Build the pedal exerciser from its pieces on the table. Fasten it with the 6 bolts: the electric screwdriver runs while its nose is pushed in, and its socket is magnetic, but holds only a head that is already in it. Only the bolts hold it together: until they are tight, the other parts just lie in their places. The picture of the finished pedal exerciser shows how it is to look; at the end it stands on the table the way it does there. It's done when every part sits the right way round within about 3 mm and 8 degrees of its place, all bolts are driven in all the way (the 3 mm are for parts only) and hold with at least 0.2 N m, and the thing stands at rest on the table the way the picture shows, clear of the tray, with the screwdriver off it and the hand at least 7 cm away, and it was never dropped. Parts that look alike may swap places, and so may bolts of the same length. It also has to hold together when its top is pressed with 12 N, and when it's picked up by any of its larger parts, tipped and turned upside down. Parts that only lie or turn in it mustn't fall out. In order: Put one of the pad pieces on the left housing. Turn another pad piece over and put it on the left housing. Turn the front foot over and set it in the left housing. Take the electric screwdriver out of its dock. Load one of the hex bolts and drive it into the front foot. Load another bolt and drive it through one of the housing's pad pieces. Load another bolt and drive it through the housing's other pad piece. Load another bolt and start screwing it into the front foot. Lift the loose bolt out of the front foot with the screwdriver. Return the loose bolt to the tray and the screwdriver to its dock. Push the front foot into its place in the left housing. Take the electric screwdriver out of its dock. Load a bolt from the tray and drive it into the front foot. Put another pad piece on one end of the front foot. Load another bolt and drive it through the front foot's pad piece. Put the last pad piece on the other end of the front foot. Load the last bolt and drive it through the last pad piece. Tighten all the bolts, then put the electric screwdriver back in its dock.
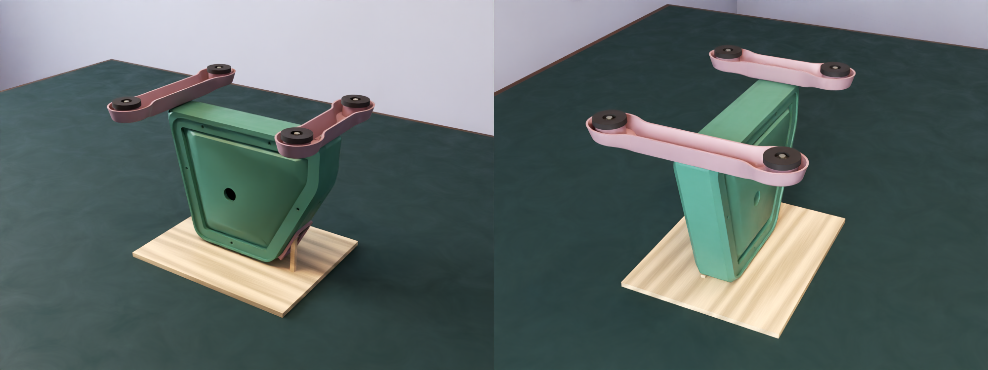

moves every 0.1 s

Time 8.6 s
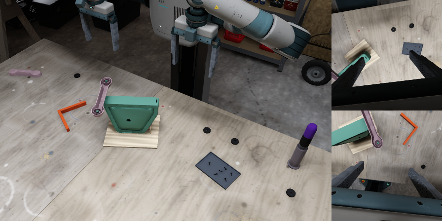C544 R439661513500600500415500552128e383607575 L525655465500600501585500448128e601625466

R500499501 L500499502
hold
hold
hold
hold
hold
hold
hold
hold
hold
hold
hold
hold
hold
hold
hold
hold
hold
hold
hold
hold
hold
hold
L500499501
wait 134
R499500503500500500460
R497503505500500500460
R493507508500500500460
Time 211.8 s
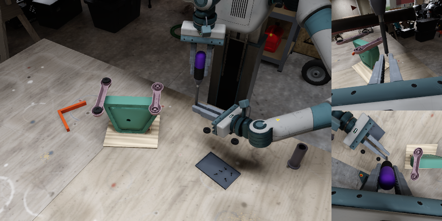C544 R530654457500600500402500519033e464579510 L529691456431522569571500571012e655656436

R500495502 L502499498
R499493502 L505500496501500499500
R497491503 L508501493501500497496
R492491504 L511504491503498493500
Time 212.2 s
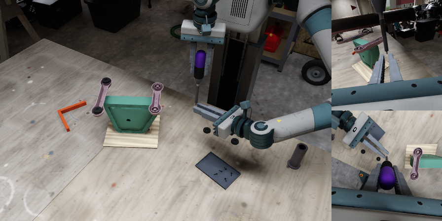C544 R530653457500600500402500519033e464578511 L530691455431522569571499571012e656656436

R486491505 L511506489505496488500
R478493508 L512510488509494480500
R471494510 L511512487512491473500
R464496513 L509514487515488466500
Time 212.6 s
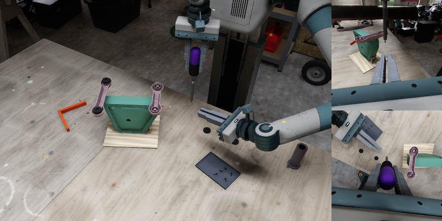C544 R524650459500600500402500519033e459578514 L534694451432529567565481574006e657652434

R460497515 L507516487516485461500
R457497516e472503526 L506517487517482458500
R455496515 L507517486517479458500
R455497515 L508517486516477458500
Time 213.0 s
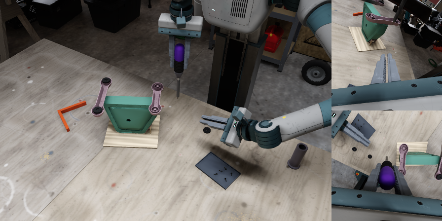C544 R511650463500600499402500519033e450578522 L536699447437545563535445575006e656643431

R456498514 L509518486515475459500
R459500514 L509518486515473460500e485464488
R463501513 L509518486514471461500
R469502511 L508517486513469462500
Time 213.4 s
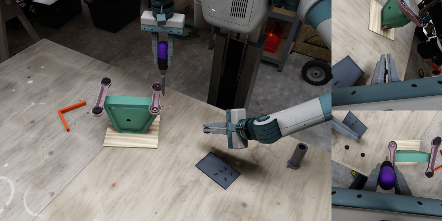C544 R498650466500600500402500519033e442580531 L539705442444561555486427567006e653632427

R476503509 L508517486512468463500
R484503506 L509517486511466464500
R491502504 L509517485510465465500
L509516485508463466500
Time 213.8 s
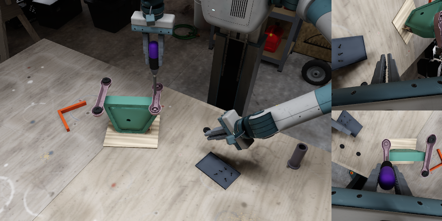C544 R492651468500600500402500519033e438582535 L541711438451574547444432547006e647621425

L509515485507462467500
L510515485505460469500e473474495
L511516486504459470500e478486497
Re502498499 L511516486503458472500e484498498
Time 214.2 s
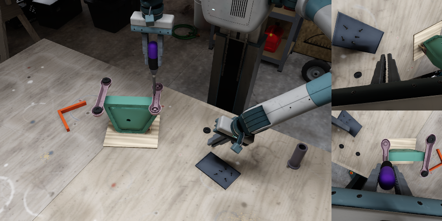C544 R492652468500600500402500519033e438582535 L545716432464587534409459507006e640612423

R501499502 L510516487502457473500e482500498
L509515485500455475500e481501498
L508514485498454477500e479503498
L508515486497454478500e480505498
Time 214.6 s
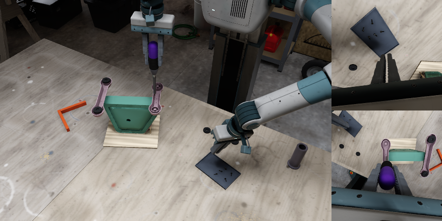C544 R492652468500600500402500519033e438581535 L548722428476595522409486462006e635611422

L509515487496454480500e481511499
L509516487495456483500
L509517488494460485500
L507515490494468489500
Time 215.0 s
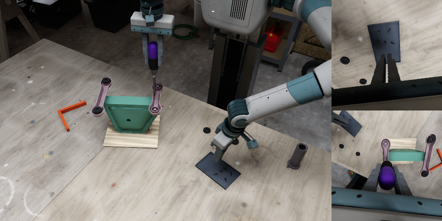C544 R492652468500600500402500519033e439582535 L551727423489599509435500424006e630614422

L505513493495475492500e485511500
Re500498497 L504511496496484495500e493516500
L502509498498491497500
Le499513500
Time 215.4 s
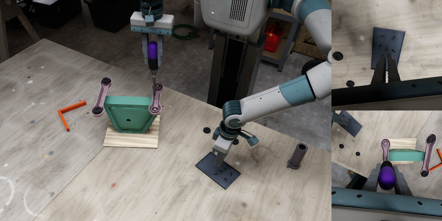C544 R492652468500600500402500519033e439582536 L552731421495600503453500412006e627617422

hold
hold
hold
hold
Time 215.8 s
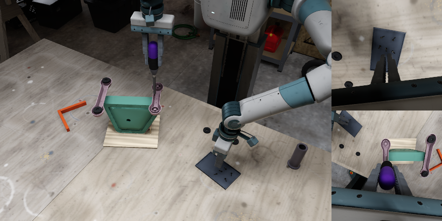C544 R492652468500600500402500519033e439582536 L552732421495600503454500411006e627618422

hold
hold
hold
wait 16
L501499502500500500503
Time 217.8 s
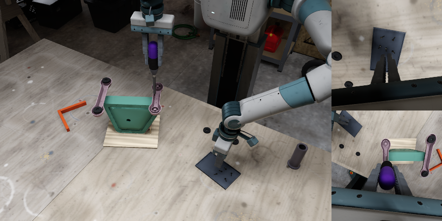C544 R492652468500600500402500519033e439582536 L552732421495600503454500411006e627618422

L501501501
L500504501500502500500
L500506501500503500500
L500507501500504500500
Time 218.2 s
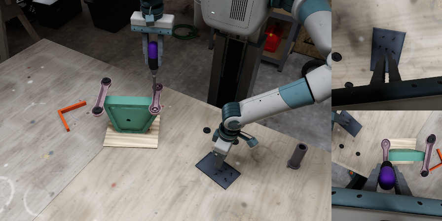C544 R492652469500600500402500519033e439582536 L552733421495600503453501412009e627619422

L501507501499504500500
L501507501499504500500
L502507501500505500500
L502507501500505500500
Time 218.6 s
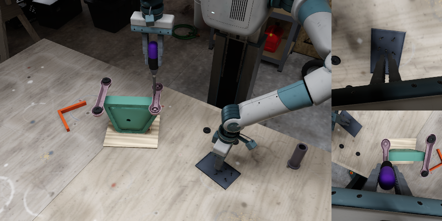C544 R492652468500600500402500519033e439582536 L552736421496600503449500414009e626621422

L502507501500505500500
L502506501500504500500
L501506501500503500500
L501506500500503500500
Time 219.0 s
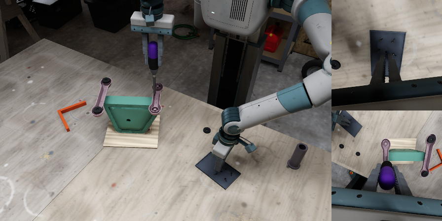C544 R492652468500600500402500519033e439582536 L553738421496600503445501417009e626622422

L500507500
L500506500
L500506501
L501505501
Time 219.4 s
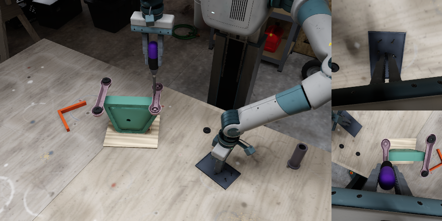C544 R492652468500600500402500519033e439582536 L553740421496600504443501418009e625624422

L501505501
L500499501
L501499501
hold
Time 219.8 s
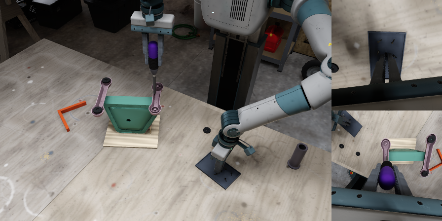C544 R492652469500600500402500519033e439582536 L553741421496600503443500418009e625624422

hold
hold
hold
hold
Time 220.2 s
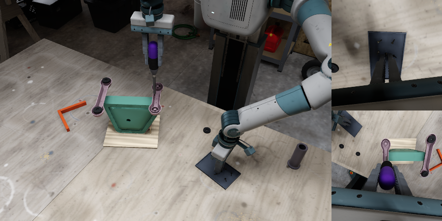C544 R492652469500600500402500519033e439582536 L553741421496600504443501418009e625624422

L500499501
hold
hold
hold
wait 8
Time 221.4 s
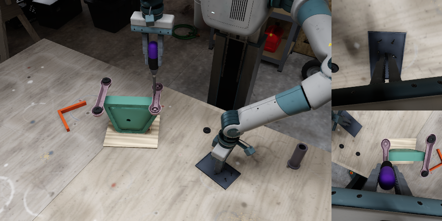C544 R492652468500600500402500519033e439582536 L553741421496600504443501418009e625624422

L500498502
L500497503
L500498503
L499499503
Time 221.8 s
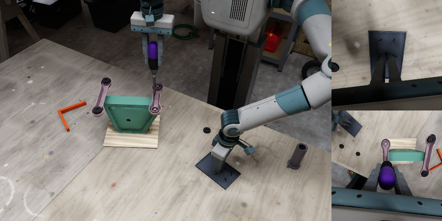C544 R492652468500600500402500519033e439582536 L552740421496600504443501418009e625624422

hold
hold
hold
L501499501500500500491
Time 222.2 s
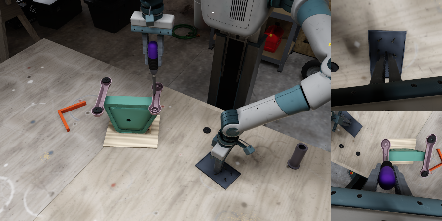C544 R492652468500600500402500519033e439582536 L552741421496600504443501418009e625624422

hold
hold
hold
L500499501
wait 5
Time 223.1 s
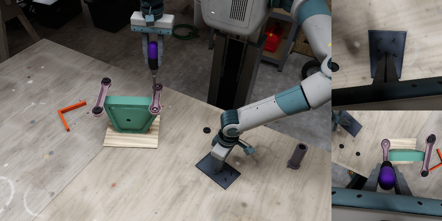C544 R492652468500600500402500519033e439582536 L552741421496600504443501418002e625624422

hold
hold
hold
hold
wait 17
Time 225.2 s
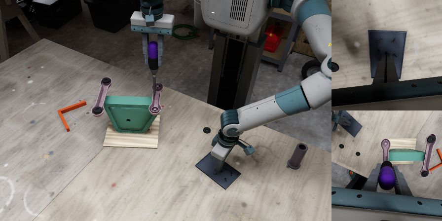C544 R492652468500600500402500519033e439582536 L552741421496600504443501418002e625624422

hold
hold
hold
hold
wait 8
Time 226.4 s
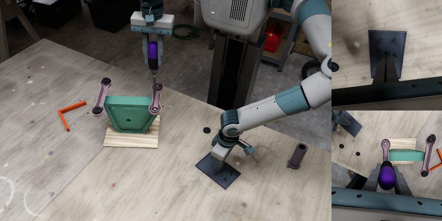C544 R492652468500600500402500519033e439582536 L552741421496600504443501418002e625624422

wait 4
R501499503
R501501505
R503503508
R504505511
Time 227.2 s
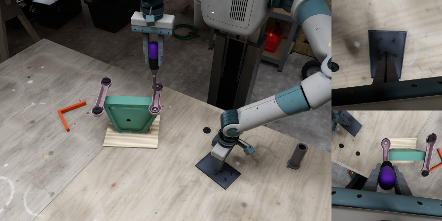C544 R492653470500600500402500519033e439582536 L552741421496600504443501418002e625624422

R505507512
R505509513
R503511510
R502513507
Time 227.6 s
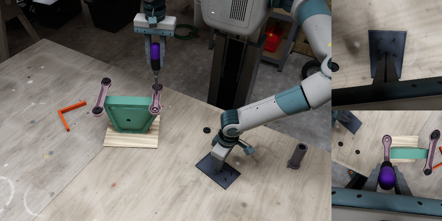C544 R493656473500600500402500519033e437584537 L552741421496600504443501418002e625624422

R501512503
R501509501
hold
R501501501
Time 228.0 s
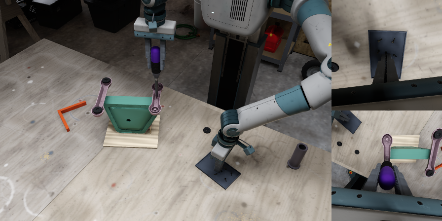C544 R493659473500600500402500519033e437586537 L552741421496600504443501418002e625624422

hold
hold
hold
R500498501
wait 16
R499499502
R499501502
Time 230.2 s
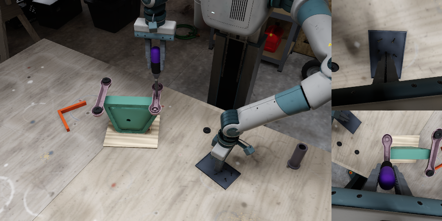C544 R493660473500600500402500519033e437586537 L552741421496600504443501418002e625624422

R499502502
R500503502
R500503502
R500504502
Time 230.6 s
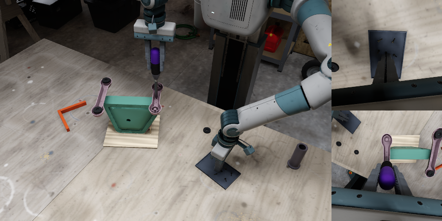C544 R493661473500600500402500519033e437587537 L552741421496600504443501418002e625624422

R500504502
R500505502
R500504502
R500498501
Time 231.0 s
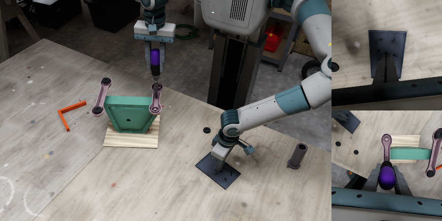C544 R493662473500600499402500519033e436588537 L552741421496600504443501418002e625624422

hold
R500497501
hold
hold
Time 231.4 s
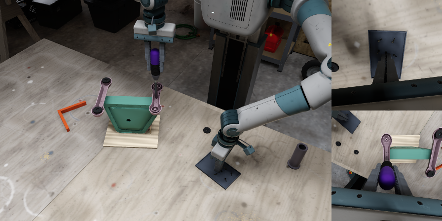C544 R493662473500600500402500519033e436588537 L552741421496600504443501418002e625624422

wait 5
R501498502
R501497502
hold
R501497502
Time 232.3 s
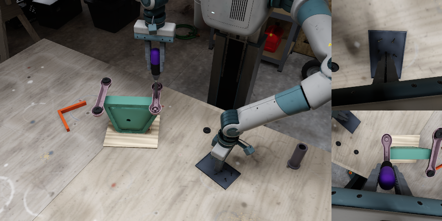C544 R493661473500600500402500519033e436587537 L552741421496600504443501418002e625624422

hold
hold
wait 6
R501499501
R501502501
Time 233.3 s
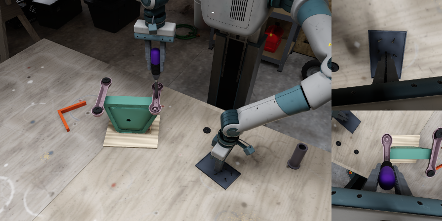C544 R493661474500600500402500519033e436587537 L552741421496600504443501418002e625624422

R501505501
R500507502
R500509502
R500507502
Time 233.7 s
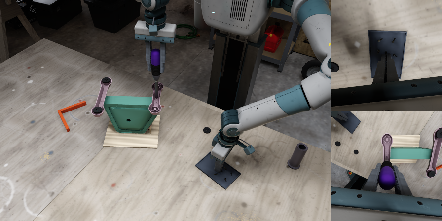C544 R493662474500600499402500519033e436588536 L552741421496600504443501418002e625624422

R500504501
hold
R500504500
hold
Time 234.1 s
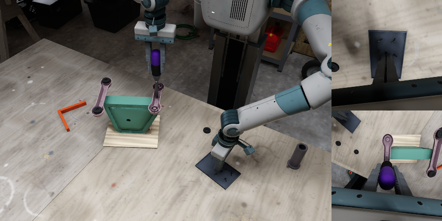C544 R493663473500600500402500519033e436588536 L552741421496600504443501418002e625624422

R500505502
hold
R500504502
hold
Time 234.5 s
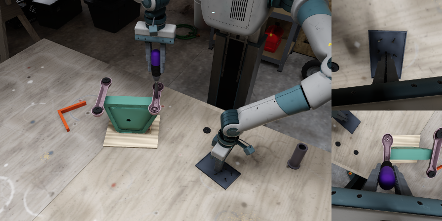C544 R493663473500600499402500519033e436588536 L552741421496600504443501418002e625624422

hold
hold
hold
hold
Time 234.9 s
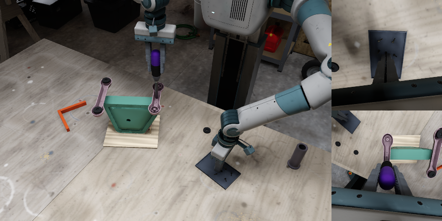C544 R493663473500600499402500519033e436589536 L552741421496600504443501418002e625624422

Re493542493
hold
hold
hold
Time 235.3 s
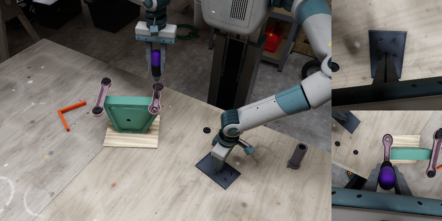C544 R494663473499600499402499519033e435597535 L552741421496600504443501418002e625624422

hold
hold
R500504502
hold
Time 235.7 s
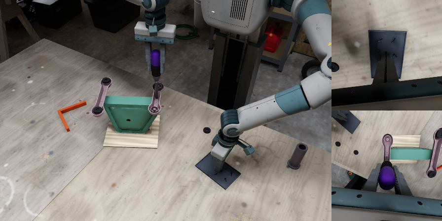C544 R493663473500600499402500519033e434598535 L552741421496600504443501418002e625624422

R500505502
hold
hold
R500505502
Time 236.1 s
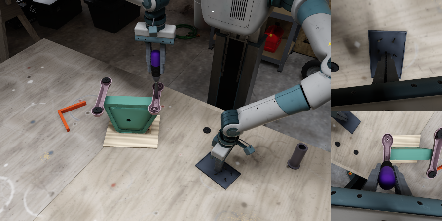C544 R493663473500600499402500519033e434598535 L552741421496600504443501418002e625624422

hold
hold
hold
hold
